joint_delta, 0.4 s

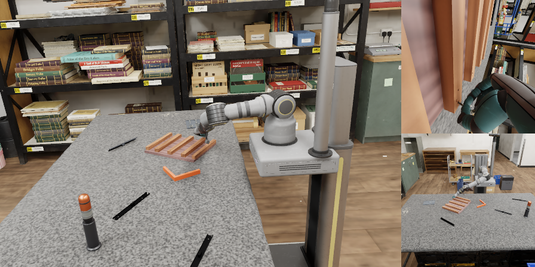R joints -11 92 -64 98 -19 -13 46, 381 -430 41, -39 -66 -64, 86 -50 0, 0, tips 15 33 91, 16 44 92, 5 37 58. Torso joints 572. Base. Camera 384 1340 743, 1 -93 -36, -100 1 -6

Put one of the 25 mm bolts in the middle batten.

R501495499502496499498500t500502499i500498499m500500500
